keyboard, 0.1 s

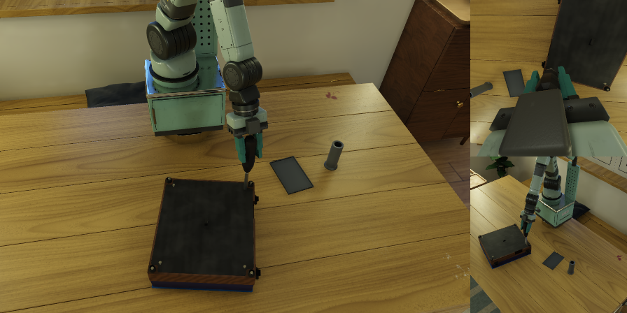R 74 726 687, 14 93 -33, -92 0 -40, 38. Camera 973, 3 73 68, 100 -5 0

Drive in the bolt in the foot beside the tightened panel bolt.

> x38
